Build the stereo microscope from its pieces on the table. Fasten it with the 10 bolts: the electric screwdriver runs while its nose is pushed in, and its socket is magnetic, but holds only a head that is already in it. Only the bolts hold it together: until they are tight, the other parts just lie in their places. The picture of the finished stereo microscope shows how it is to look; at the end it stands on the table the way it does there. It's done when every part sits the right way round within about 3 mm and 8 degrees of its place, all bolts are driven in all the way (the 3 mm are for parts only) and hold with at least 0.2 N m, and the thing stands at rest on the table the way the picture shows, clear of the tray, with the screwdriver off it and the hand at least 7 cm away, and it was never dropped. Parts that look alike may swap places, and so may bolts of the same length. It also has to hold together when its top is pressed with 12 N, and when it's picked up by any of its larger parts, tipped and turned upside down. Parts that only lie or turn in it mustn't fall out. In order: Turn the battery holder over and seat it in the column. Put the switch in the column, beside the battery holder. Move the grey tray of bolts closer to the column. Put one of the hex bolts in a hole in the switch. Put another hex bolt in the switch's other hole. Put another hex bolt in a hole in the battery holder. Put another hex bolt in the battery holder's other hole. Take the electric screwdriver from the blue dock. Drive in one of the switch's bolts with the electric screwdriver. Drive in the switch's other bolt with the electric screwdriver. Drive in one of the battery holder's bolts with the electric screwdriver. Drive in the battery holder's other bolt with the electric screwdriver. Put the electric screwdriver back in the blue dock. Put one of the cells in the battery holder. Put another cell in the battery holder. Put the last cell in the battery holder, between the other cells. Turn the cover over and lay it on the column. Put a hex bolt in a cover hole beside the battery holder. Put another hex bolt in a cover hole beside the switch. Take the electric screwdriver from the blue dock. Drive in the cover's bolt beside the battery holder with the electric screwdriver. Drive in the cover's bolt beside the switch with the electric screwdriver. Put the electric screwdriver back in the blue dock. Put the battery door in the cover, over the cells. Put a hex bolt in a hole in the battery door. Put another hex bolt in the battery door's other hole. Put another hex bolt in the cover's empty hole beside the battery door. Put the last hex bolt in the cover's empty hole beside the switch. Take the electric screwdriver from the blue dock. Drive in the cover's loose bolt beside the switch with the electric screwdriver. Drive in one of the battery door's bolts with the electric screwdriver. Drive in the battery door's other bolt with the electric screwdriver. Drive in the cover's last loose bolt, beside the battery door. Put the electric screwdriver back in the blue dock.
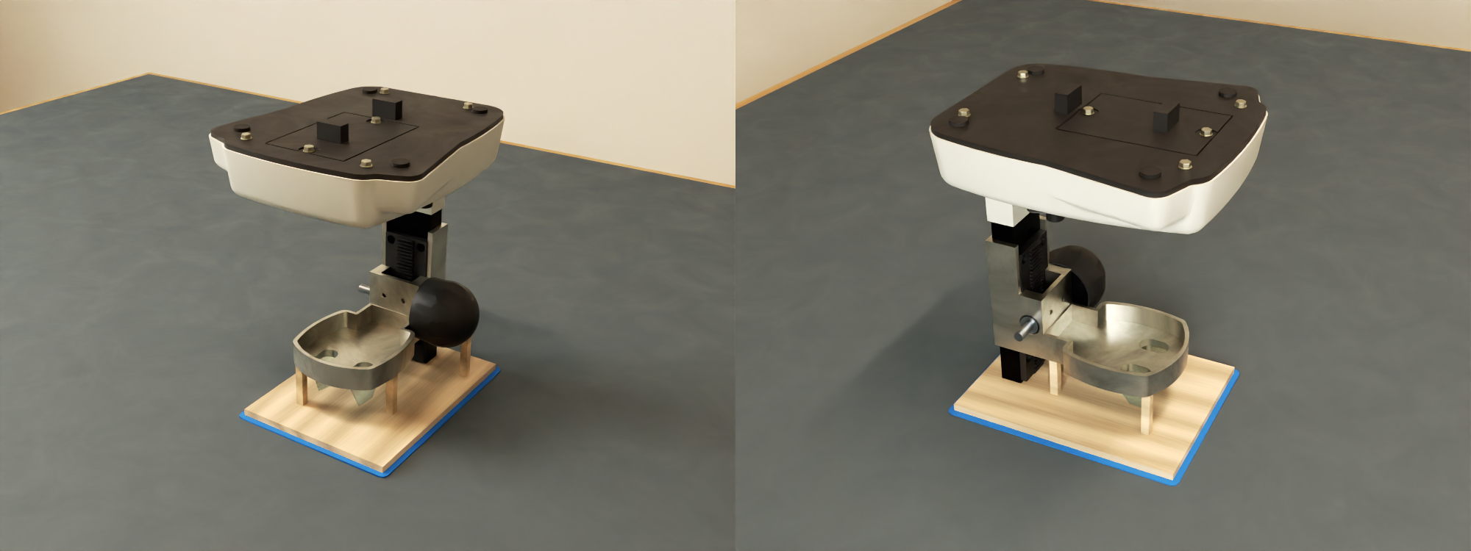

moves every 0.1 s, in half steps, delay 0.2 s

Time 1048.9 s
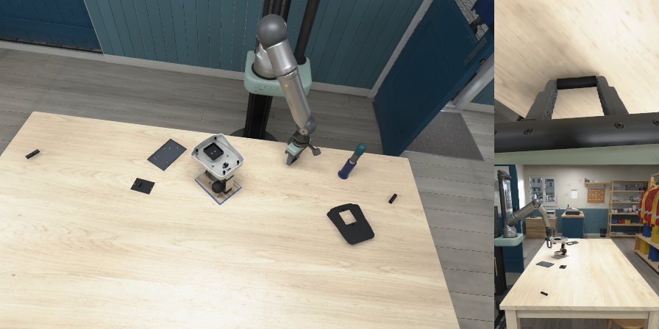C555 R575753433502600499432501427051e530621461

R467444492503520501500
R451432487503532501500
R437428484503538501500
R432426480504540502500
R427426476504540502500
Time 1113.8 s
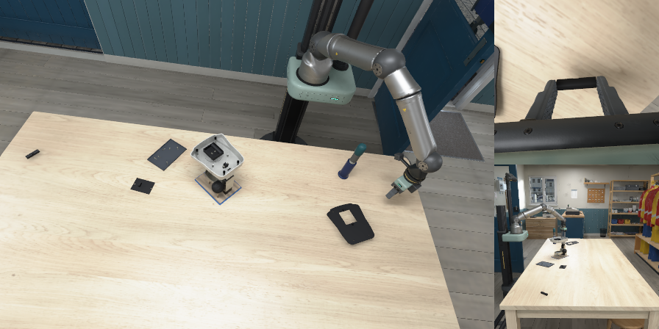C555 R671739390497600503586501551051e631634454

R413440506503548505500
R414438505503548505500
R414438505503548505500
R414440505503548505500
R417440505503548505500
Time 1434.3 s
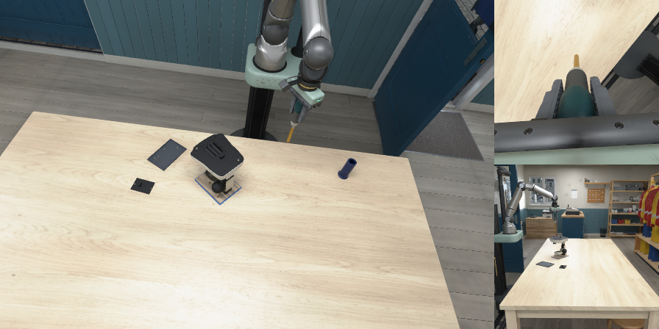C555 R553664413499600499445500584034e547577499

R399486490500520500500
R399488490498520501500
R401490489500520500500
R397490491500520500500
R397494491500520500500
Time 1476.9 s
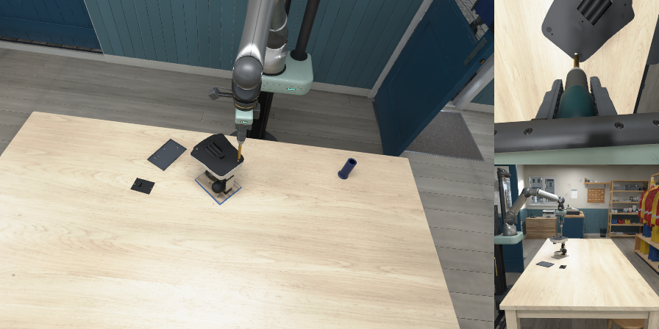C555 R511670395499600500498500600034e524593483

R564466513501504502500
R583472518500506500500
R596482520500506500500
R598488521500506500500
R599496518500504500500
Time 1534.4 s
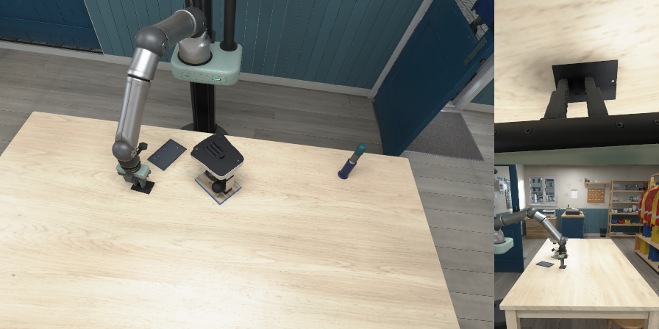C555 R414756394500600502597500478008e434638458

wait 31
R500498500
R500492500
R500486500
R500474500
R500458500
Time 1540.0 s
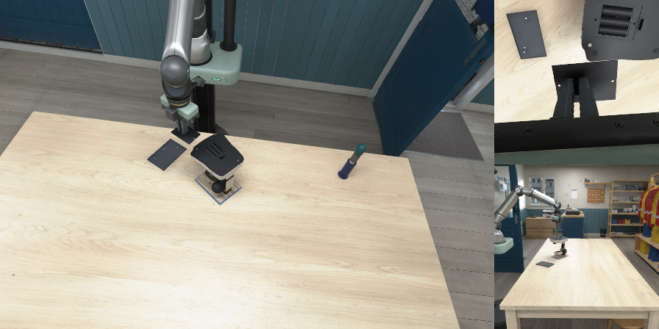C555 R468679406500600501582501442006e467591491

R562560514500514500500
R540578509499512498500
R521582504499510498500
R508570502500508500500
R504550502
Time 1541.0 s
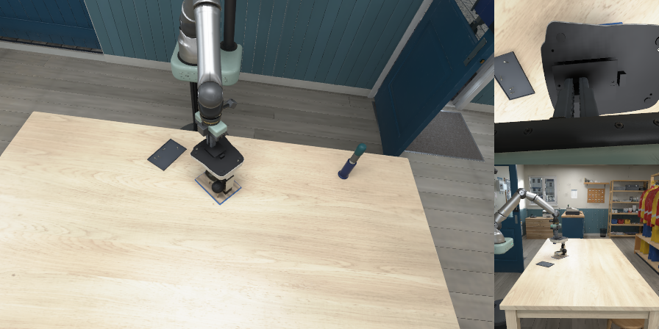C555 R486703410501600502572501430006e475597485

hold
hold
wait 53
R500502500
R500504500502500499500
R499508503503500498500
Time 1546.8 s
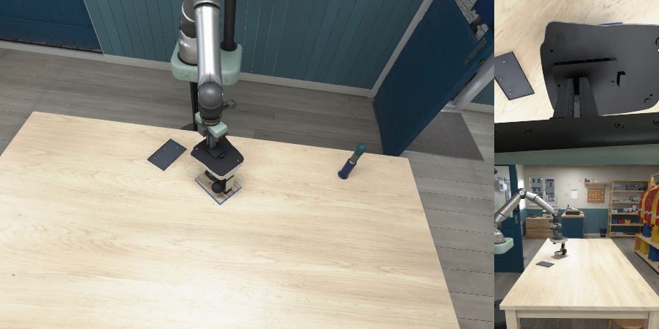C555 R486703410501600502572501431006e475597485

R499512503503502498500
R499512503504502500500
R500508500
R500504500
hold
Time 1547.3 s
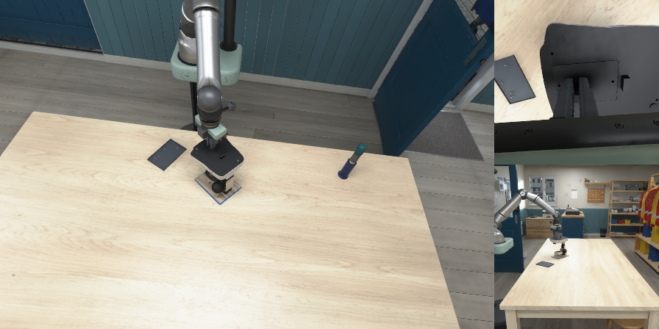C555 R486705410502600505571502430006e475599483

hold
hold
R500502500
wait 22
R501502497
R500502496
R500502496
R501504497497500499500
R501504497496500500500
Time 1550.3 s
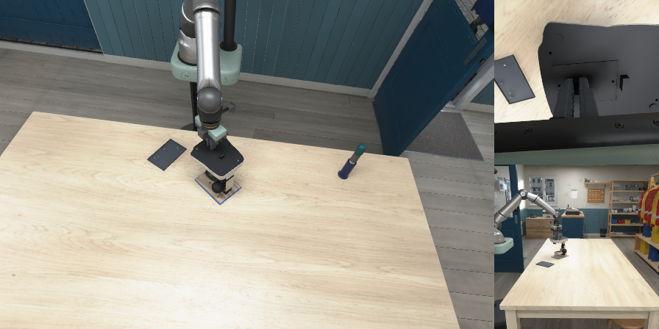C555 R486706409502600505571502430006e475599483

R500502500496500500500
R500502500496500500500
R500502500
hold
hold
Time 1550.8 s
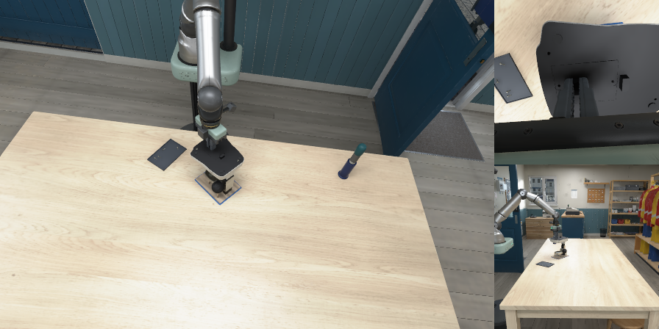C555 R486706409502600501572500430006e475598484

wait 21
R500502500500500500515
hold
hold
hold
hold
hold
hold
hold
hold
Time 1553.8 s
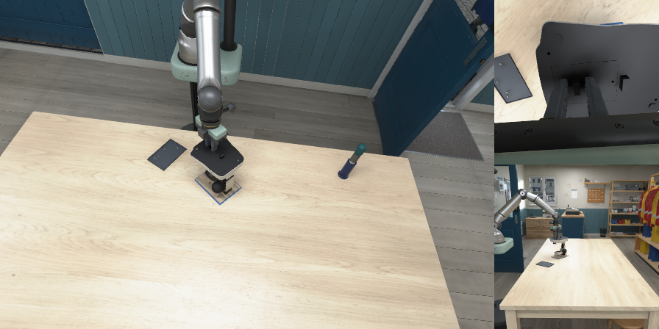C555 R486706409502600501572500430021e475598484

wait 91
R500496500
R500488500
R500480500
R498468501500496500500
R496456505500490500500
R487446513500482500500
R474448523500476500490
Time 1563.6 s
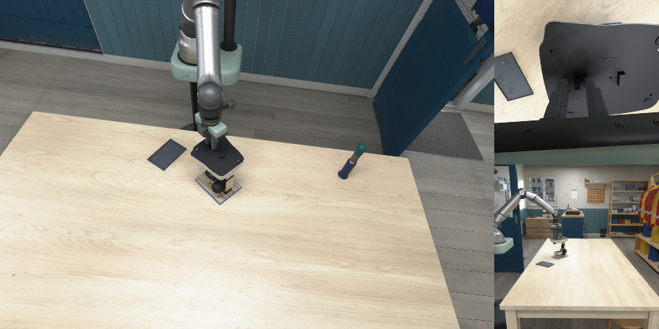C555 R486701410502600501573500432021e474595487

R458474534500472500500
R447506543501468502500
R443538548501466502500
R443562548500466500500
R446574546500468500500
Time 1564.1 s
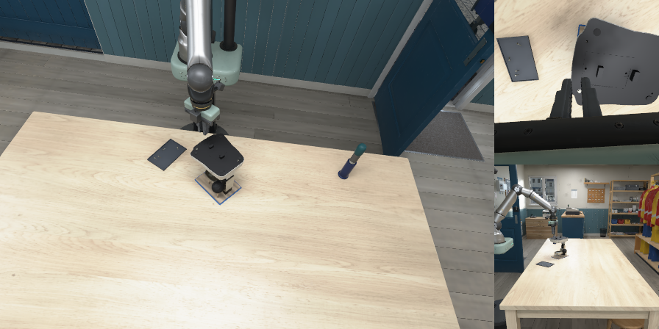C555 R477693417501600502587500450011e468589494

R449578544500468500500
R452578540500468500500
R454578537500468500500
R456580536501468502500
R457580537501466502500
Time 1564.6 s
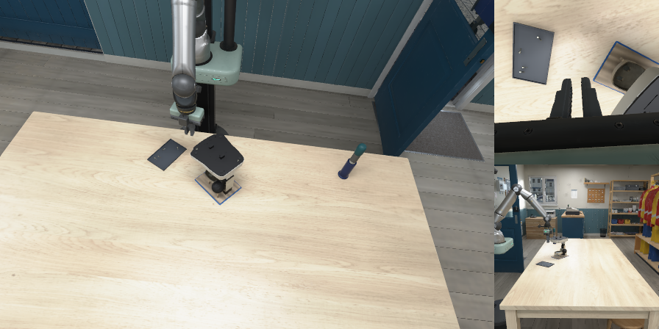C555 R462713429500600502598500480011e460590492

R457582537500466500500
R458584534500468500500
R462580530500470500500
R469570526500474500500
R478548518498482501500
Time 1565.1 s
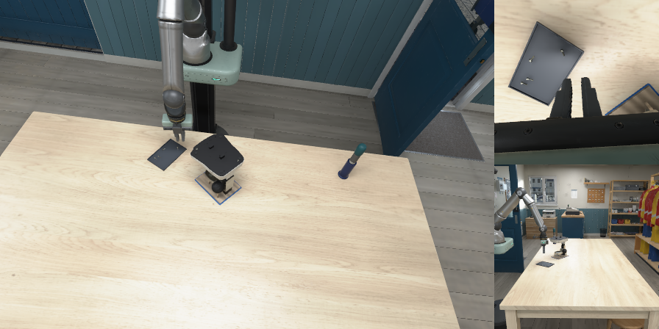C555 R449738440499600503599500515011e449601479

R490528511498490501500
R496512505500496500500
R497504499500498500500
hold
hold
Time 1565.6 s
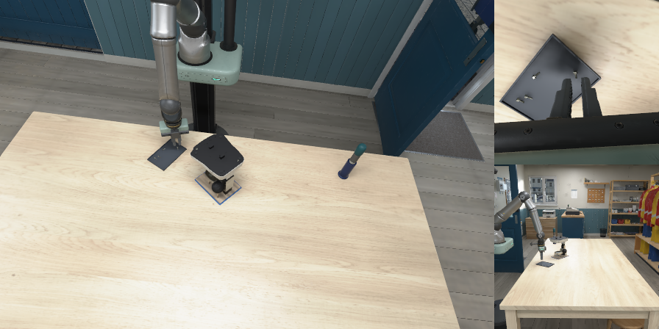C555 R445748443499600502596500527011e446605475

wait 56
R500502500
R500506500500500500503
R500518500500498500500
R500528500500496500495
R500530500500494500500
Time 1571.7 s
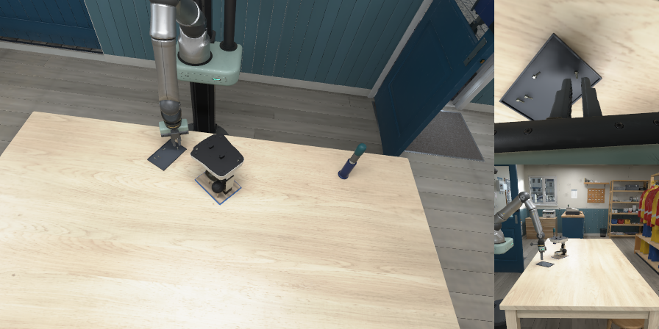C555 R444749443499600502596501527015e446606475

R500528500
R500520500
R501514502
R500508500
hold
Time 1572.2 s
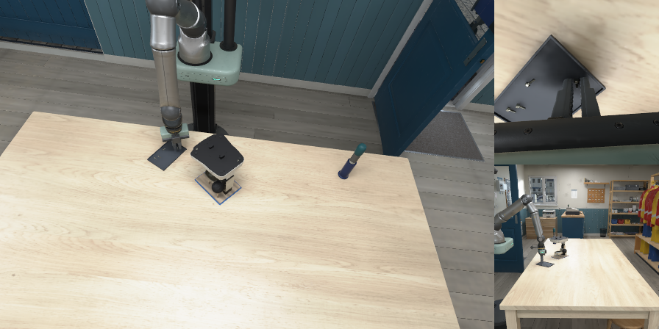C555 R444756443499600502595500530009e445611470

hold
R500504500500500500491
hold
hold
hold
hold
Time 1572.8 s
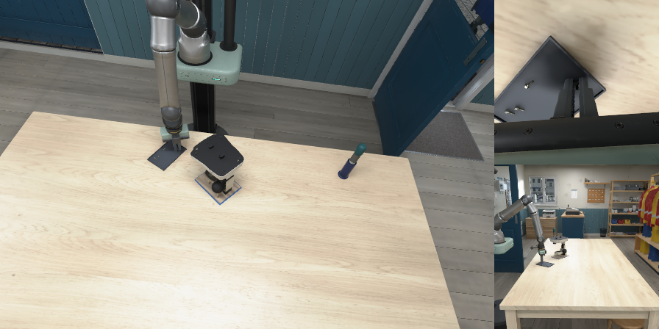C555 R445756443499600502595501530006e446612470

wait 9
R500502500
R500500500
R499492498
R499484498
R496484493
R490490487
R490498487
R495508491
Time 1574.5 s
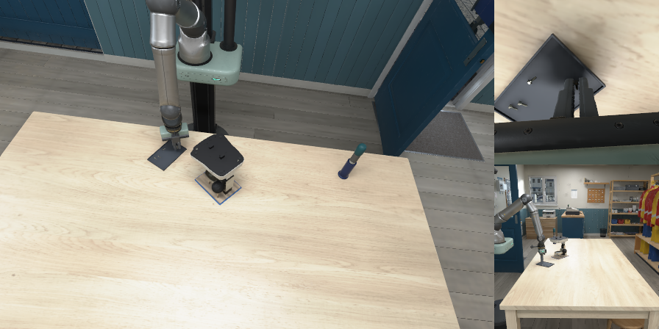C555 R444754443499600502595501530006e445610471

R498514497
R499514498
R499510498
R500506500
hold
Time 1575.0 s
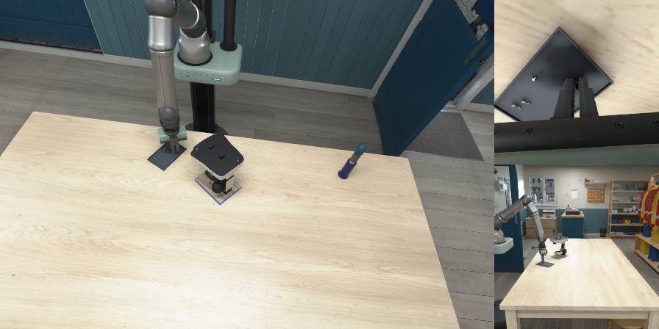C555 R443756441499600502595500530006e444612470

R501502502500500500514
R500502500500500500504
hold
hold
hold
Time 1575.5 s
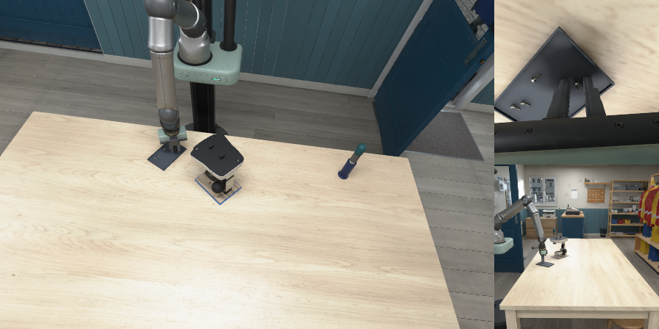C555 R442756441499600502595501530010e444613470

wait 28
R499500503
R499500505
R495500512503502501500
R495500515
R497502511503502501500
hold
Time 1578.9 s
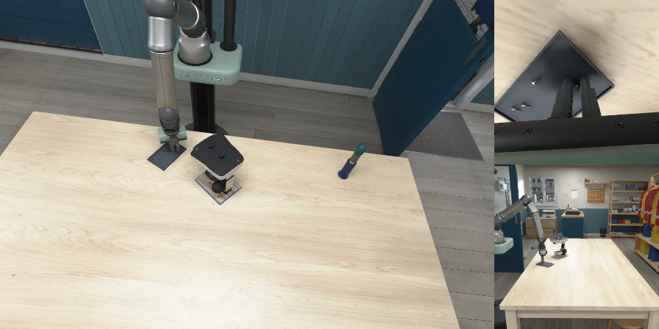C555 R442756442499600503596500530010e444612470

hold
R499504503500500500490
hold
hold
hold
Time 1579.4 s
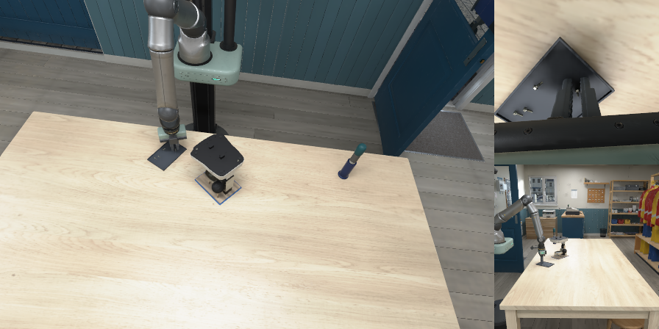C555 R442756443498600503596501529006e444612470

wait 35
R499502503
R499500503
R500492500
R502482499
R502470499498494504500
R502460496493484509500
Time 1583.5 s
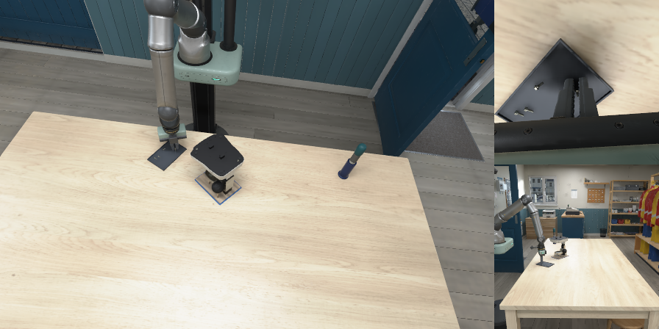C555 R442755443498600503596501529006e444611470

R507446491490470518500
R514434489486456527500
R522428487484450533500
R526428482486448536500e634464560
R532432479489448539500e634478565
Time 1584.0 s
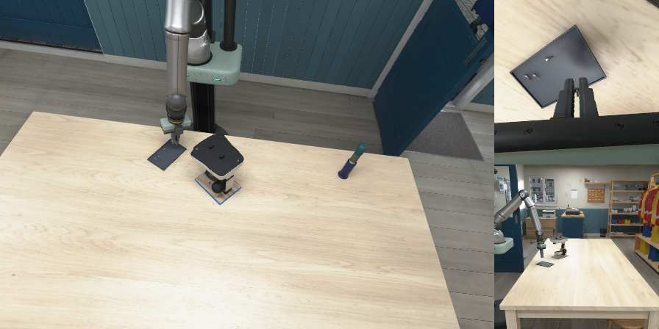C555 R445739441481598489580522556006e465599481

R536434479491450540500
R541434478493452544500e627500573
R542434477495452547500
R546434475497452550500
R549432473499454554500
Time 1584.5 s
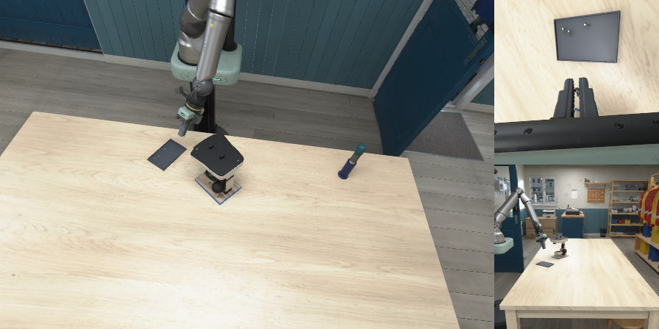C555 R454722436458586469537547580006e492595496

R552434474502458555500
R554438473505462555500
R555442472507464559500
R559444474508466560500
R562452475511470561500
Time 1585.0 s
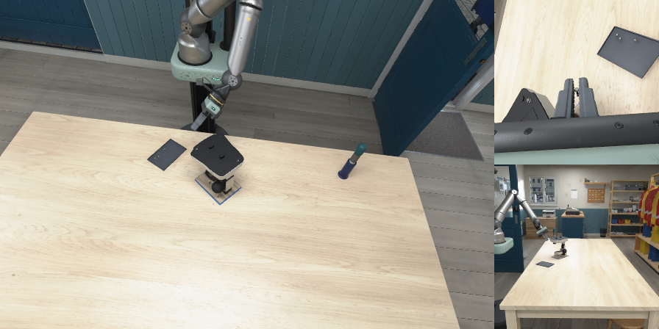C555 R468704429438560450478548585006e513598514

R564460474512474563500
R559480474514480562500
R552504478513484557500e562576498
R535522484509488543500
R518528494504492526500
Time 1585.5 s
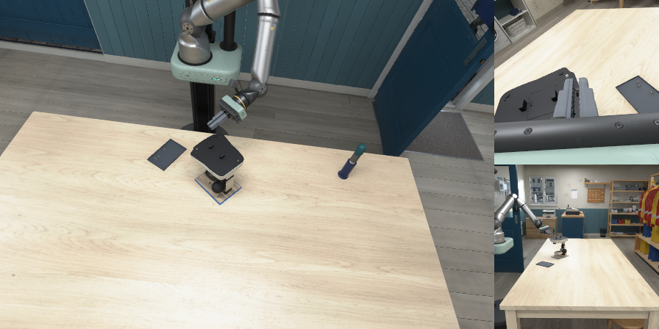C555 R485694422427528438439513578006e525608519

R503524498502496511500
R502516499
hold
hold
hold
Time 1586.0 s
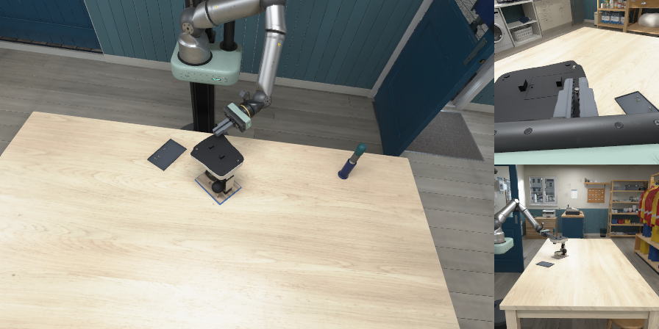C555 R489700421426517435434500575006e534621517

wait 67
R500502500
hold
R498502501
R498506501
R498508501
hold
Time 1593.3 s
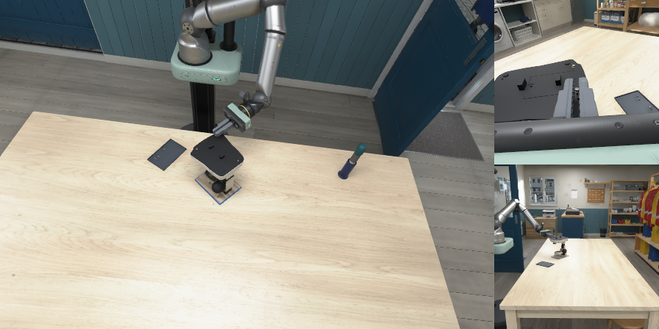C555 R488701421426517435434500575006e534621517

R497502499
hold
R500500500
hold
hold
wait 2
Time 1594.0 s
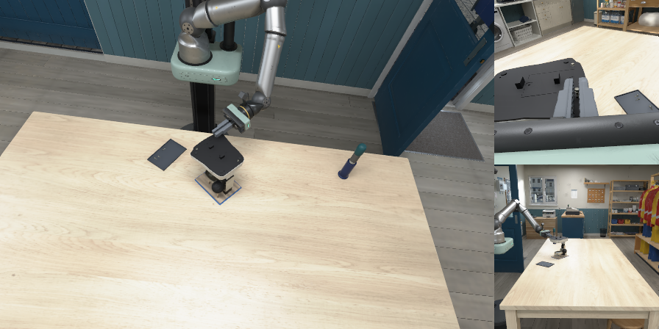C555 R488702421426517435434500575006e534622517

hold
hold
hold
hold
hold
hold
hold
hold
hold
hold
hold
hold
hold
hold
hold
hold
hold
hold
R502498499
hold
R500500500
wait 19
R500502500
R500506500
R500510500
R500512500
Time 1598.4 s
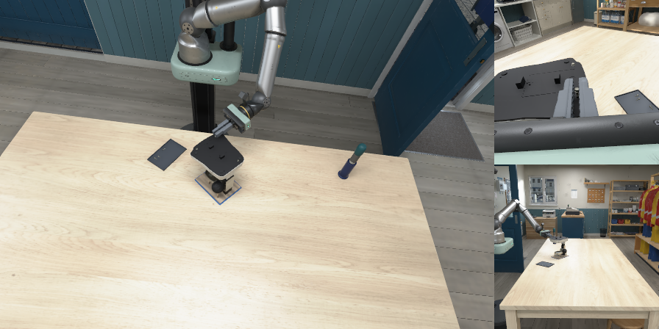C555 R488702421426517435434500575006e534622517

R500508500e497512502
hold
hold
hold
hold
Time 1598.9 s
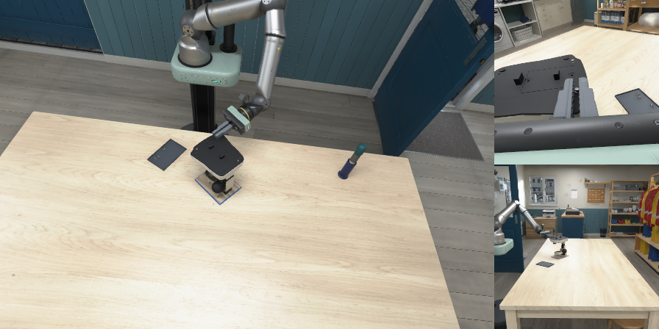C555 R488703421426517435434500575006e534624517

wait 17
R500500500500500500514
R500500500500500500509
hold
hold
hold
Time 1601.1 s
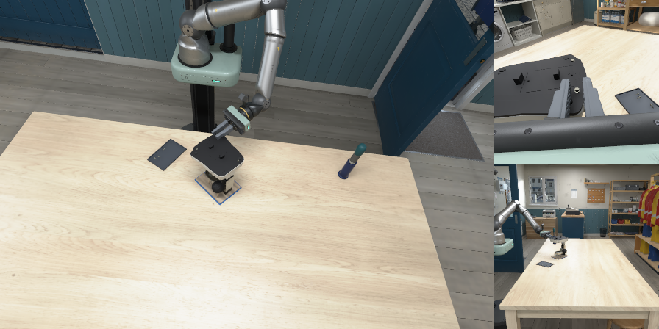C555 R488704421426517435434500575015e534624517

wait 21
R500500500502500496500
R499500498509500488500
R497502499522500475500
R497502499533500462500
R497502499541500452500
R497502499545500450500
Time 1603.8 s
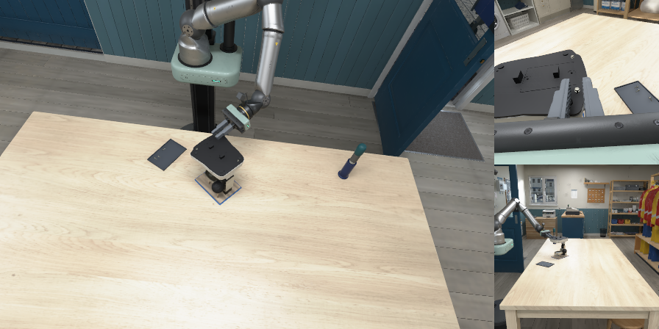C555 R488704421428530437434500575015e528617515

R498502501545500447500
R500502500545500447500
R502502499544500448500
R502504499542500449500
R500504500542498449500
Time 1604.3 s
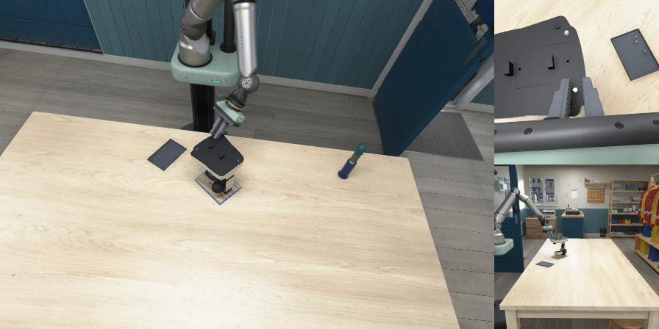C555 R487704420454580461434500575015e495594505

R501504502540498450500
R503502501531500463500
R503502501521500476500
R504504502511500487500
R500502500504500495500
